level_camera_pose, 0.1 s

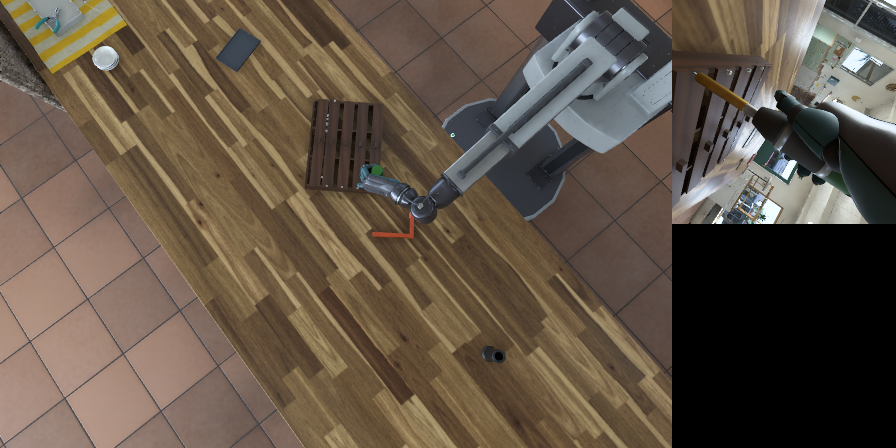R 85 1266 455, -15 26 95, -98 11 -18, 0, tips 64 97 78, 21 44 87, 5 34 82, -11 34 77, -28 41 74. Base. Camera 1434, -2 98 21, 100 2 0
R521816364485526595402511482000t500500500i500500500m500500500r500500500l500500500 B500500500

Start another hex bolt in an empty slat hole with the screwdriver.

R521817364485526595402511482000t501499501i500498494m500499492r500500495l500499498
